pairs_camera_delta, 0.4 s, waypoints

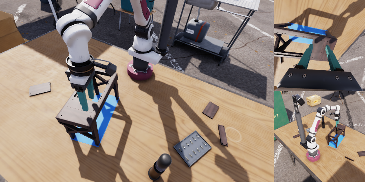R -168 36 479, -12 70 71, -13 70 -71, 45. Camera 619, 7 -65 -76

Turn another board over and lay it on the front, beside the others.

position x=+49 y=+16 z=-28 rotation rx=+3.0 ry=-23.4 rz=-15.5 grip=-3
